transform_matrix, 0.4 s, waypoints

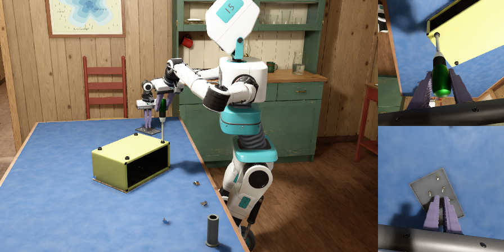R 556 -400 40, 1 -5 -100, 96 29 0, 9. L 426 150 320, 28 -46 -85, 86 52 0, 38. Base. Camera 288 1880 829, 0 -95 -33, -100 -1 1
right matrix: -0.290 0.957 0.012 0.556 0.956 0.290 -0.047 -0.400 -0.049 -0.002 -0.999 0.040; gripper: 0.009
left matrix: -0.436 0.856 0.277 0.426 0.725 0.516 -0.455 0.150 -0.533 0.003 -0.846 0.320; gripper: 0.038
base: 0.000 0.000 0.000

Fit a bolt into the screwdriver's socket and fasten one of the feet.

right matrix: -0.291 0.957 0.011 0.556 0.956 0.291 -0.042 -0.399 -0.044 -0.002 -0.999 0.041; gripper: 0.010
left matrix: -0.435 0.856 0.278 0.426 0.725 0.516 -0.456 0.150 -0.534 0.003 -0.845 0.316; gripper: 0.000
